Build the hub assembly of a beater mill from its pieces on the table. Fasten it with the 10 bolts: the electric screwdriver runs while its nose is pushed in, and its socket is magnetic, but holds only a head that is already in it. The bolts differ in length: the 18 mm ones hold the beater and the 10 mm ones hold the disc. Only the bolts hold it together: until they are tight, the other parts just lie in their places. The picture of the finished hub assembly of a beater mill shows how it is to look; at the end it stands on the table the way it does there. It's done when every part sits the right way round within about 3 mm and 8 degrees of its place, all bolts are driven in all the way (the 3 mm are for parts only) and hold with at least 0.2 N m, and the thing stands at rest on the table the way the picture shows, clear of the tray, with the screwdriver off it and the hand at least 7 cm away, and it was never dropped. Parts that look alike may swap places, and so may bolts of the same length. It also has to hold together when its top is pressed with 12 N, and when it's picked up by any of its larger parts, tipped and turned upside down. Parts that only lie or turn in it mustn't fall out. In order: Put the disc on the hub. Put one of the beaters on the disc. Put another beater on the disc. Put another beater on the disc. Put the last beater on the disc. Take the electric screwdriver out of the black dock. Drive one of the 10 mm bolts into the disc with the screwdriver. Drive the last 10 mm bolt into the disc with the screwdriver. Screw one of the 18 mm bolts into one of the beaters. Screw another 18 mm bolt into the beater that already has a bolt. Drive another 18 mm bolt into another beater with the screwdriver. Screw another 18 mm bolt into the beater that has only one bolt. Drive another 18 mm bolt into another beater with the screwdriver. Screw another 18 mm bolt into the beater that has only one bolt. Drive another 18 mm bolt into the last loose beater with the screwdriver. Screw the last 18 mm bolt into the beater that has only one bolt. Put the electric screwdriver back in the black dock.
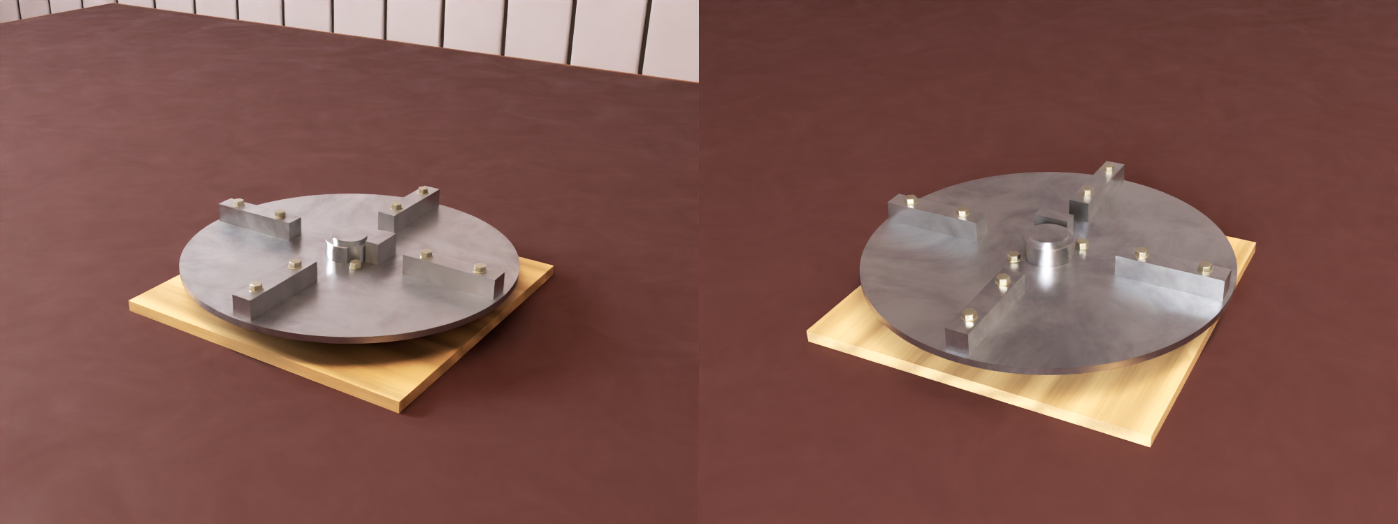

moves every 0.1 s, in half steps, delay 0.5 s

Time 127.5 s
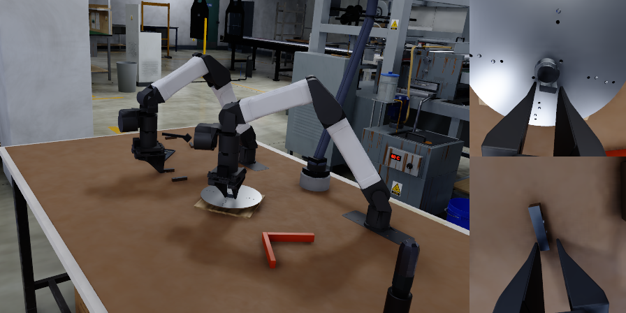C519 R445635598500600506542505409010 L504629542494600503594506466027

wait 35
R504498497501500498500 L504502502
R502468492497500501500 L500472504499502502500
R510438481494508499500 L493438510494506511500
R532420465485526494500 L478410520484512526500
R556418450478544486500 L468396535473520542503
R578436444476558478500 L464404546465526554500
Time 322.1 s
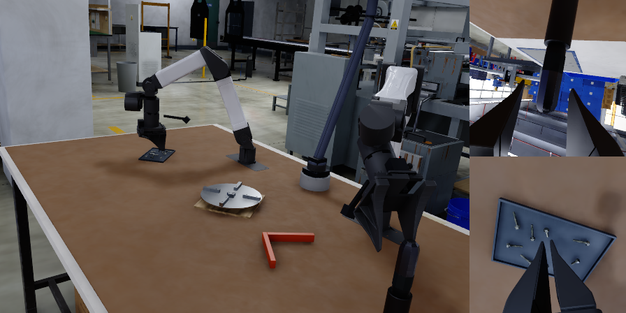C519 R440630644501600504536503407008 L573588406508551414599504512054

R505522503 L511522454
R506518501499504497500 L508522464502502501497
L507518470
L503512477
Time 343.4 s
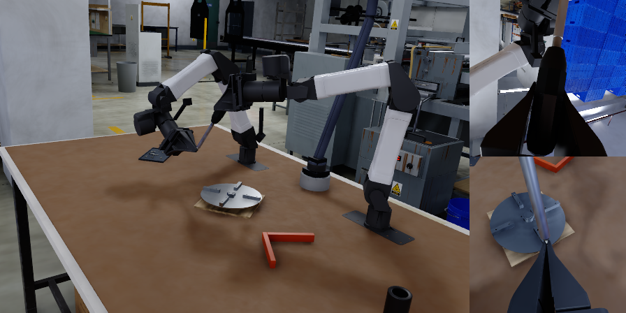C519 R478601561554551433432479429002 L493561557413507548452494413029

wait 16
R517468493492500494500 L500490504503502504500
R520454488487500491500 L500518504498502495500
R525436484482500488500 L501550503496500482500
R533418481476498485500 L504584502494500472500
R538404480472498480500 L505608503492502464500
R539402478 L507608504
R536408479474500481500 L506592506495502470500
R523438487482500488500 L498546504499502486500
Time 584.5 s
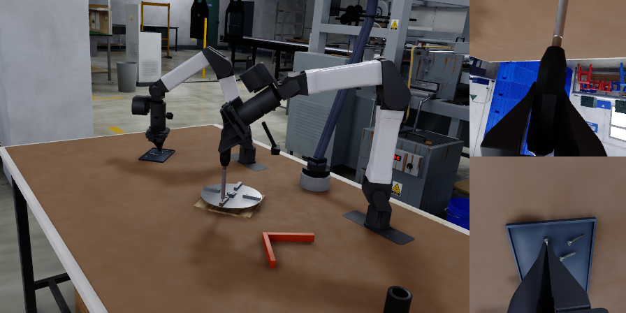C519 R436635654502600501600498496002 L495586529417555508490500400028

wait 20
L502478496
L499478493500500509500
L500484496
L502492496501502507500
L509512496499502497500
L519538494498500487500
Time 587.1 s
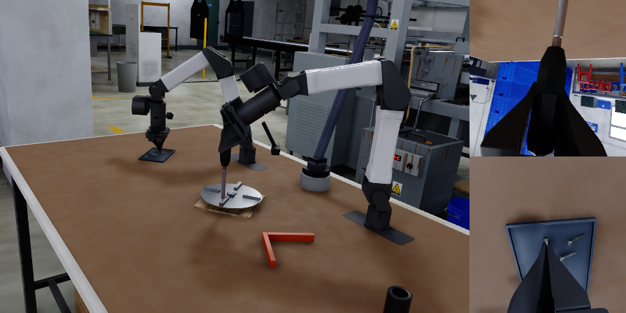C519 R436635654502600501600498496002 L495586529417555508491500400028

L533564493497500476500
L546590490497500467500
L556604489497500460500
L560612489494500456500
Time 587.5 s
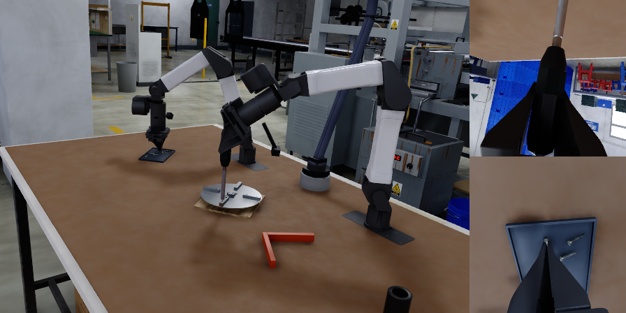C519 R436635654502600501600498496002 L495586529416554508490500401028

L565614489493500453500
L566616490
L567616488
L566616487494500452500
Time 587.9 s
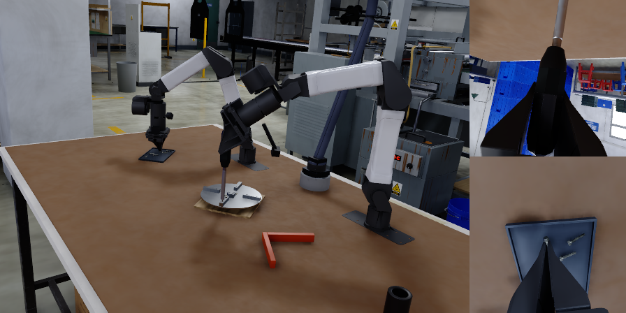C519 R436635654502600501600498496002 L495588529417555509490500401028

hold
hold
hold
L563610488
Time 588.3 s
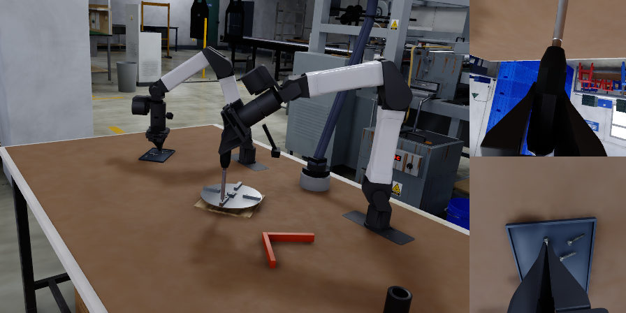C519 R436635654502600501600498496002 L496588529416554509490500401028

L540564489495498470500
L509506491498498492500
L501492494498500499500
L501494494498500499500
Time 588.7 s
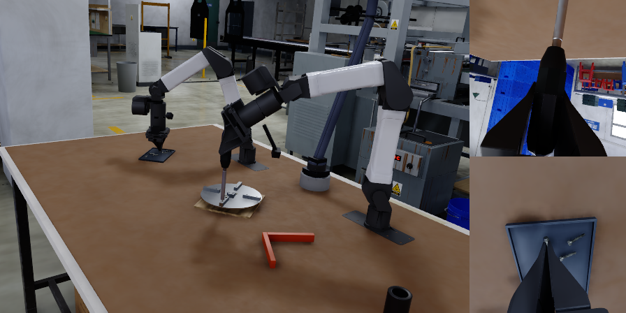C519 R436635654502600501600498496002 L496588529416554509489500401028

hold
hold
hold
hold
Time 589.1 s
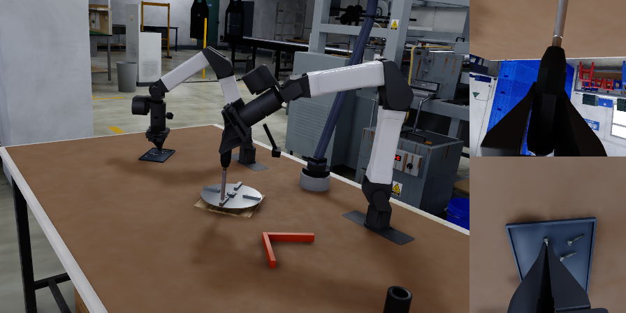C519 R436635654502600501600498496002 L495587529416553509490500401028

hold
hold
hold
hold
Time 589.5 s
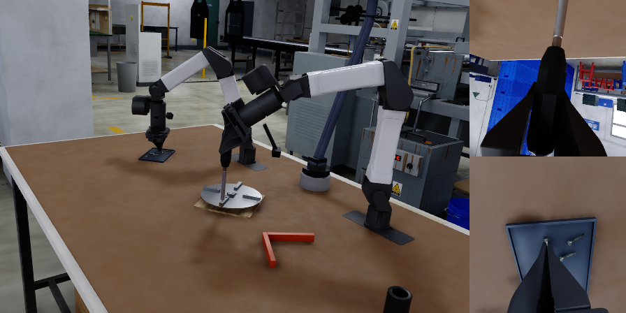C519 R436635654502600501600498496002 L495587529416553509490500401028

hold
hold
hold
hold
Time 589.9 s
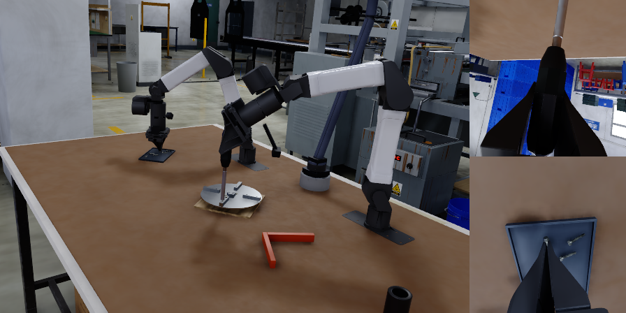C519 R436635654502600501600498496002 L495587529416553509490500401028

hold
hold
hold
hold
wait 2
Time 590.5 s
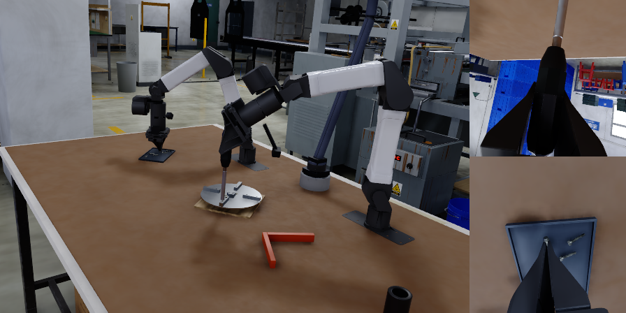C519 R436635654502600501600498496002 L495587529416553509490500401028

hold
hold
hold
hold
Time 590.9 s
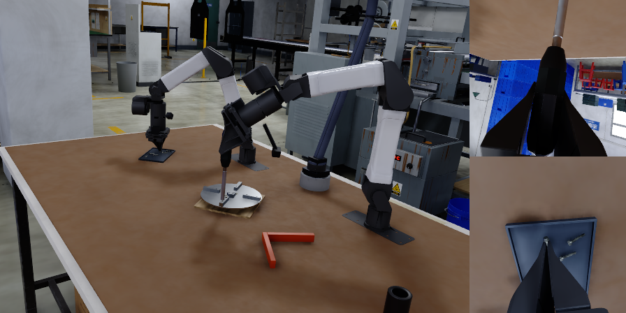C519 R436635654502600501600498496002 L495587529416553509489500401028

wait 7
R500508500 L505506496498498495500
R498486495497500501500 L519548499498498478500
R498462487496502503500 L536588501496498464500
R502436476493510501500 L552616496494498452500
R506422458487522500500 L566634492493498444500
R520444424479538493500 L568640491493500444500
R537478397474552484500 L570642492492500443500
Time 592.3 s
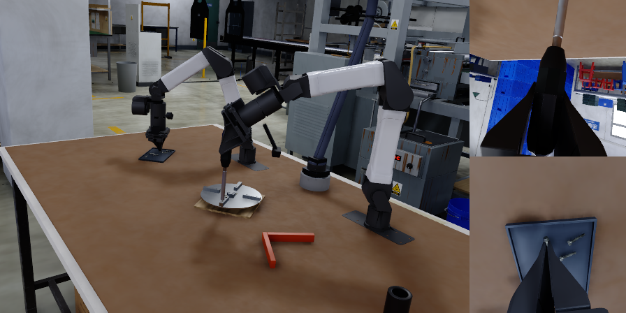C519 R436635654502600501600498496002 L495587529416554509489500401028

R547500382472560476500 L572642493
R548508380473562470500
R546512380476562464500
R548510380479562459500
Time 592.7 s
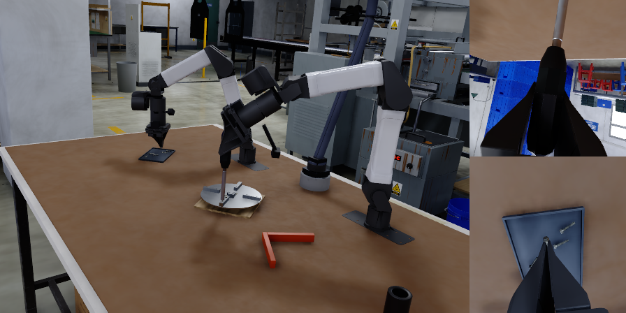C519 R438627650504600496599495488002 L495588529417555509490501401028

R549502383482560457500
R550490386485560451500
R551484384487558448500
R553478383490558442500
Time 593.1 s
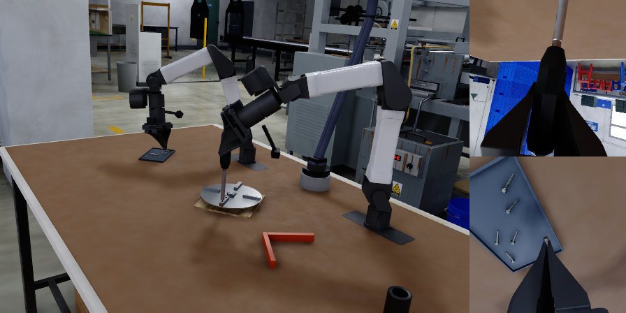C519 R445627631513596477588478457002 L495589529417555509490500401028

R555472384494556438500
R555466384497556433500
R551460387502554428500
R548456389505554423500
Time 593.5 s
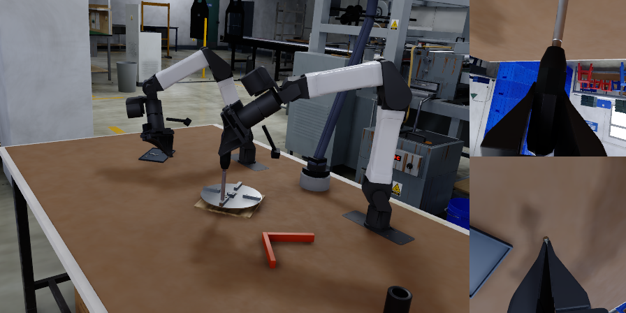C519 R453627611525588460559453434002 L495589529417555509490501401028

R543450394509552419500
R538446395513550416500
R533448400517544414500
R531448408518540415500
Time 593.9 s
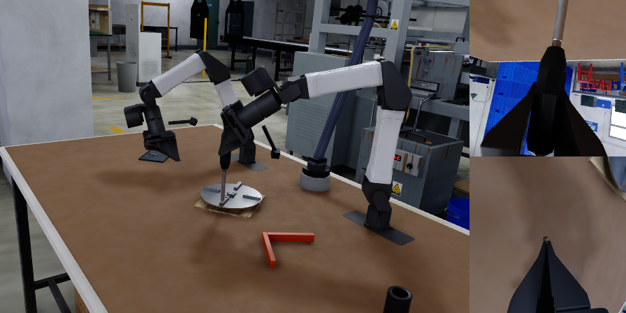C519 R462622592538575446514437423002 L495589529417555509490501401028

R532446424517530425500
R534444441515522442500
R531456462511512463500
R526466480506506480500
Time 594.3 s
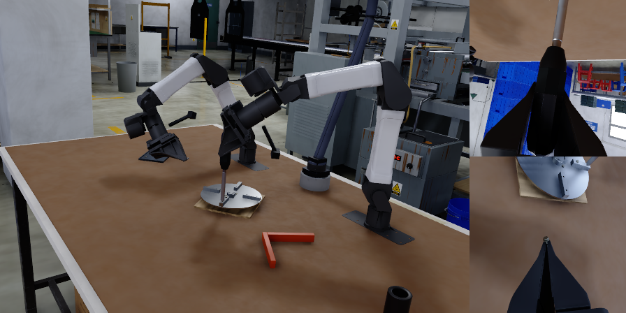C519 R470614574551557435462447424002 L495589529417555509490501400028

R515474492
hold
hold
hold
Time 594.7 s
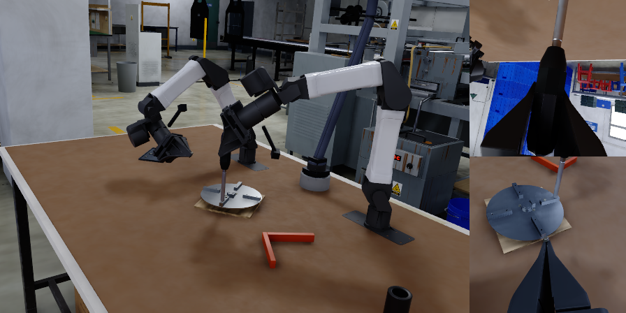C519 R474605562559541430433476430002 L495589529417555509490501400028

hold
hold
hold
hold
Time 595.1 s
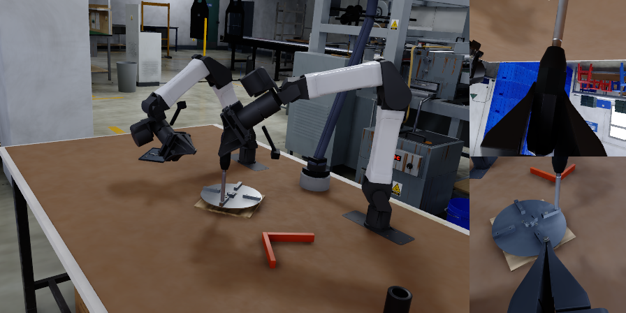C519 R476603561560540430431481430002 L495590529417555509490501400028

hold
hold
hold
hold
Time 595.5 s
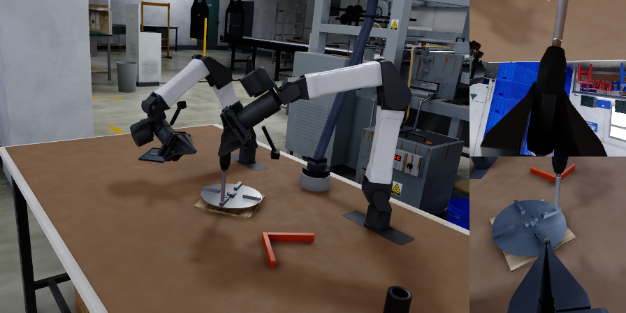C519 R476603561560540430431481430002 L495590529417555509490500400028

hold
hold
hold
hold
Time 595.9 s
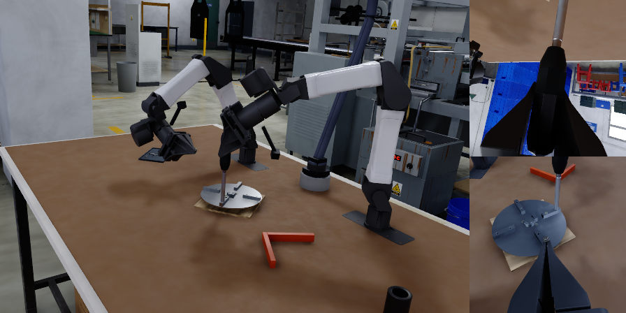C519 R476603561560540430431481430002 L495590529417555508491501400028

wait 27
L564616491492502451500
L533560488494502472500
L503496490496502498500
L485440494500502518500
L471394496501502537500
L463360496502502547500
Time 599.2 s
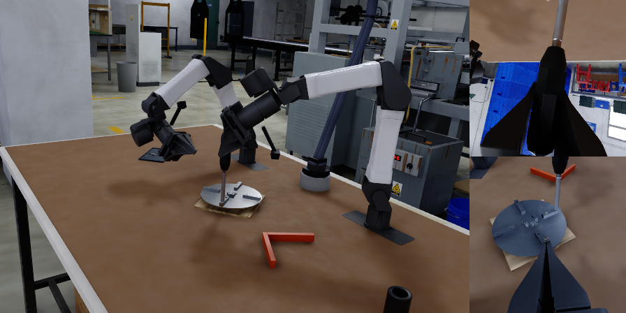C519 R476603561560540430431481430002 L495590529417555508491501400028

L461340497503500554500
L464352499502500547500
L470376502503500538500
L475408505503500524500
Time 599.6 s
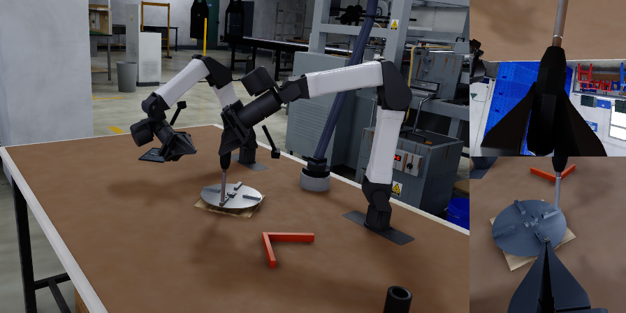C519 R476603561560540430431481430002 L495588528416554508490500400028

L481426510502500517500
L484390521503506524500
L486368538504514534500
L487364568508528549500
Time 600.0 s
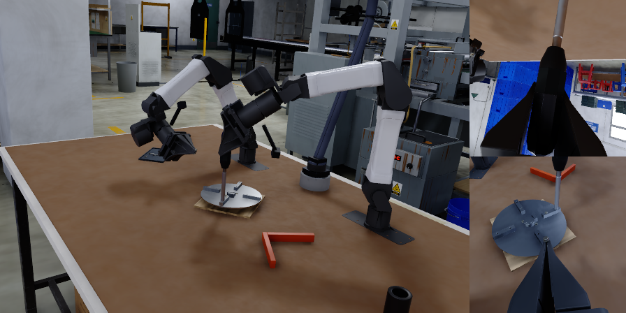C519 R476603561560540430431481430002 L495586528416554509490500401028

L488370595510540562500
L497368612511548574500
L510370609510548575500
L514388596509542568500
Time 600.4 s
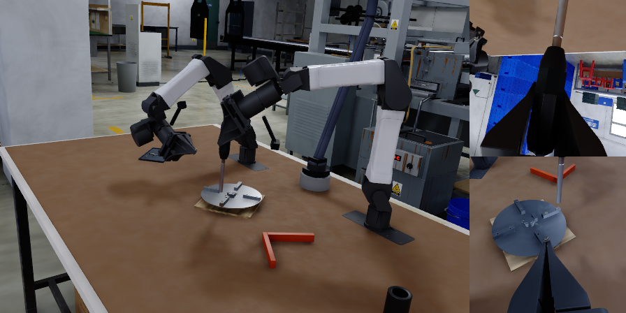C519 R476603561560540430431481430002 L494577531414550511487501401028

L510412575508534557500
L498448551
L488470527504508527500
L485472515
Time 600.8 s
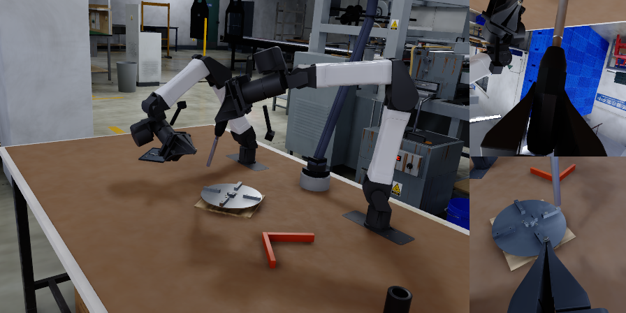C519 R476603561560540430431481430002 L493564547409523535464499407028

L489468508504502518500
hold
L494462506
hold
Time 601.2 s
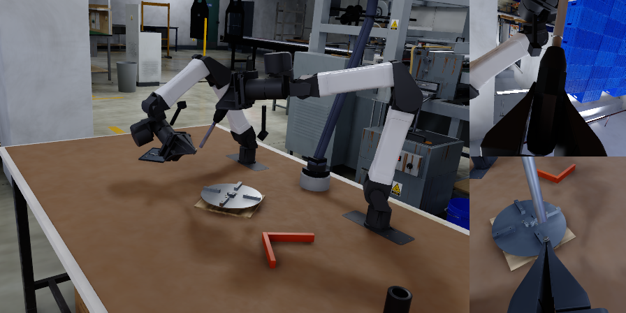C519 R476603561560540430431481430002 L494561557412508547453494412028

hold
hold
hold
hold
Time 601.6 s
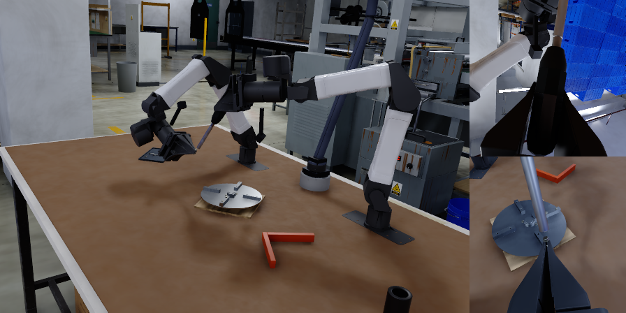C519 R476603561560540430431481430002 L493562557412507547452494412028

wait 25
R506488497495502497500
R511488497489502494500
R513488493486502492500 L495458504
R509484491487500491500 L496464503504500514500
R504484488490498490500 L498466504503500511500
L497468501
R504484488 L497466501
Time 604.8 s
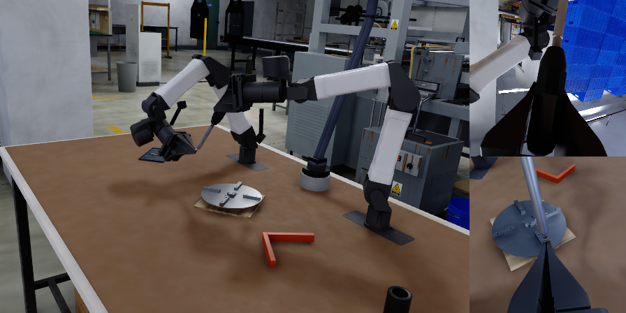C519 R477602561560538430431481431002 L493562557412507547452494412028

R506480492494500494500 L499460506504502514500
R509480491495500497500 L500454509505502516500
R511482492 L500448509506504519500
R511482492495500497500 L500444509
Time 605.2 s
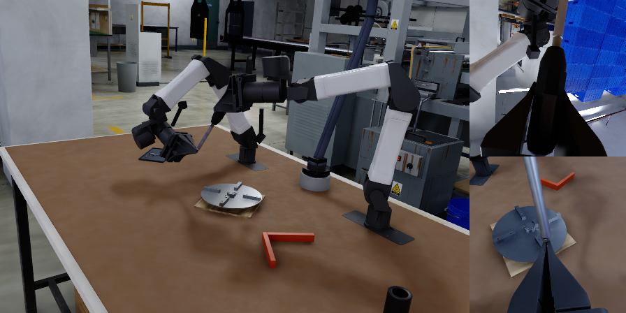C519 R477602560561533428430480431002 L493562557412507547453495412028

R511484492 L499442511
R511484492496500498500 L499444511
R512484495504500505500 L499448511
R511484497510502512500 L499456511505504516500
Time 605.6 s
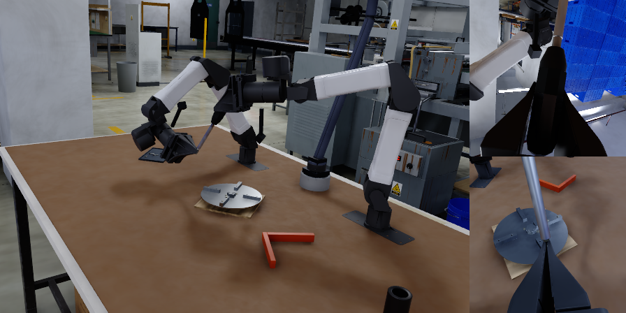C519 R478602560562533429431480431002 L493562557412507547452495412028

R511478497512502516500 L500470509503504511500
R511474497510502512500 L499482506502502505500
R510474494503502506500 L499484506
hold
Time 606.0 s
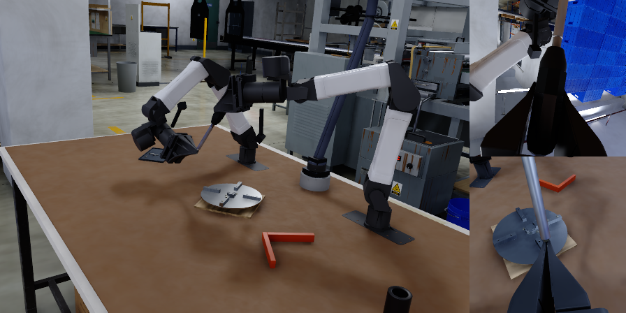C519 R478602560561533428430480431002 L493562557412507547452495412028

L501484507
hold
R512474495
hold
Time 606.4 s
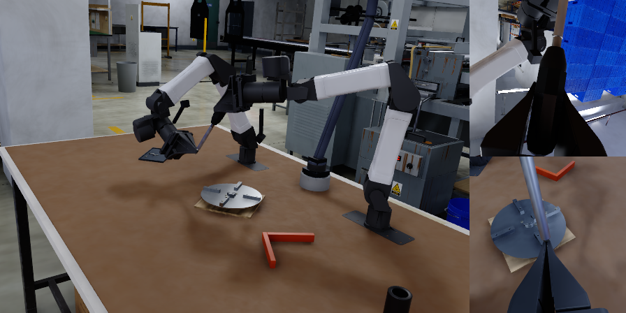C519 R478602560557545431431480430002 L493562557412508547452495412028

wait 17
R513464493492500494500 L500502504500502500500
R516448491487500491500 L502534501497500489500
R521430486482500486500 L504566500495500479500
R526414485477500483500 L510596503493502467500
R529406484474500481500 L511606508492504464500
R530406482 L509600509495504468500
R522424484478502486500 L507568508496502478500
R508456489486502492500 L503520506498502495500
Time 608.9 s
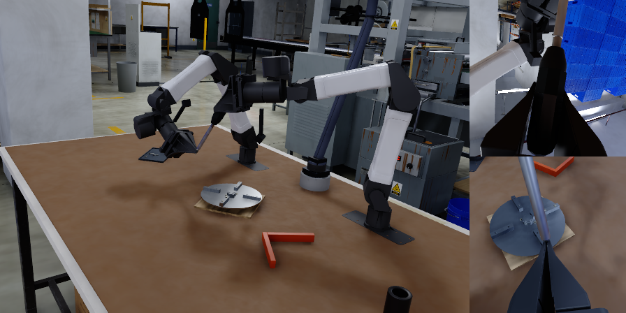C519 R478602560556546431431480430002 L493562557412508547453495412028

R504474493491502495500 L502494505501500503500
R502482496495502497500 L502478505501500507500
R502484496 L502472505502502510500
R504484497495500497500 L502472505
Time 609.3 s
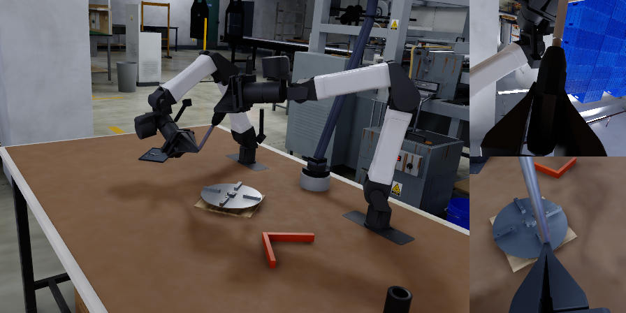C519 R479601560557545432431480430000 L493563557413508548452496412028

L502472505
hold
hold
hold
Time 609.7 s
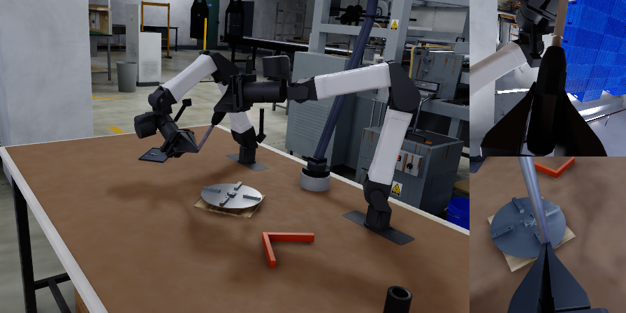C519 R478602559556546432432480430002 L493562557412508547453495412028

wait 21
R501488498496500498514 L502464505503502511500
R498496499498500499509 L503448504505502516500
R490504506500500500500 L501438503505502521500
R475510521502500501500 L503438504
R463512530
R462508534
R470504527
R482502517
